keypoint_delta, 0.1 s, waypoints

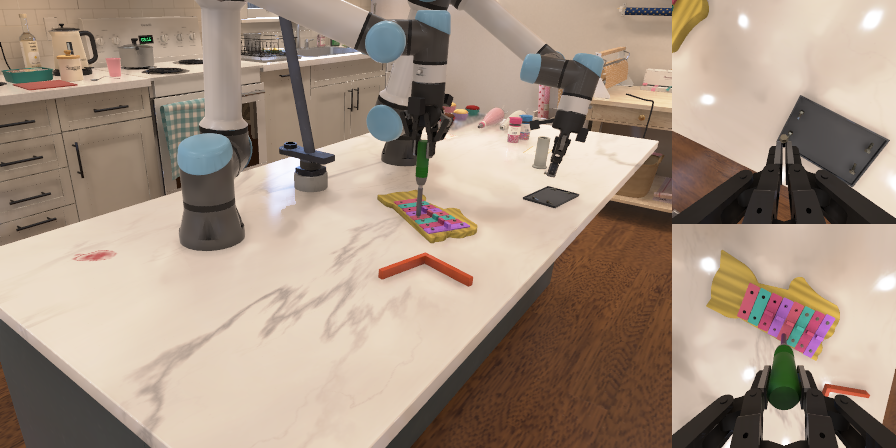R 210 316 1207, 0 100 0, 74 0 -67, 29. L 594 414 1364, -22 96 -17, 34 24 91, 3. Camera 516, 0 39 92, 100 -1 0

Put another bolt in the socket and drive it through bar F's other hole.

R501505500520500480478500519 L498508489461487488471488495
